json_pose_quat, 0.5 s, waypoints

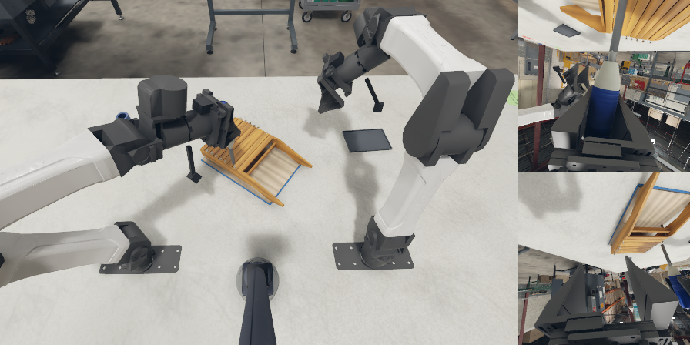R 448 -198 937, 20 62 -76, -96 29 -1, 70. L 311 59 972, 66 -65 -37, 71 71 1, 37. Camera -90 -1 1392, 55 -1 -84, -2 -100 0
{"right": {"position": [0.448, -0.198, 0.937], "rotation": [0.282, -0.561, 0.751, 0.204], "gripper": 0.070}, "left": {"position": [0.311, 0.059, 0.972], "rotation": [0.522, 0.317, 0.763, -0.212], "gripper": 0.037}}

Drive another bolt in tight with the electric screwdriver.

{"right": {"rotation": [0.281, -0.561, 0.751, 0.204]}, "left": {"position": [0.306, 0.055, 0.970], "rotation": [0.516, 0.323, 0.763, -0.216], "gripper": 0.026}}
